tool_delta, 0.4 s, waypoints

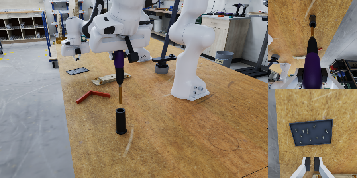R -413 406 1343, 0 100 0, 82 0 57, 8. L -53 183 646, -19 91 38, -89 0 -45, 34. Camera 509, 0 44 90, 100 0 0

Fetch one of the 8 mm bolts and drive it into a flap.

R499513516500501486501 L500500499500500500466
